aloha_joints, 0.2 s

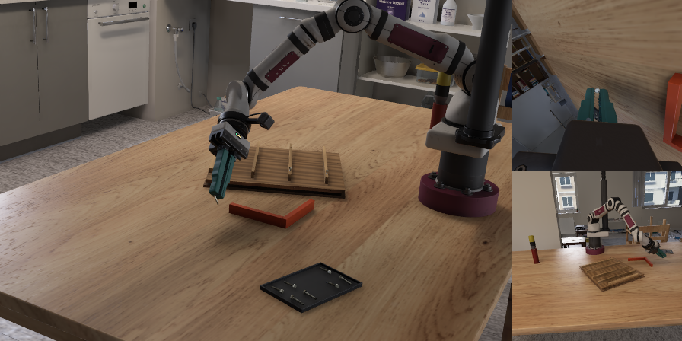R joints -30 63 74 51 66 -20, 366 433 71, -26 75 -60, -38 -65 -66, 6. Camera -309 1556 567, 44 -84 -32, -87 -49 6
[-0.529, 1.093, 1.290, 0.887, 1.156, -0.350, 0.07]

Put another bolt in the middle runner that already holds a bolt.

[-0.442, 1.023, 1.397, 0.949, 1.062, -0.519, 0.04]
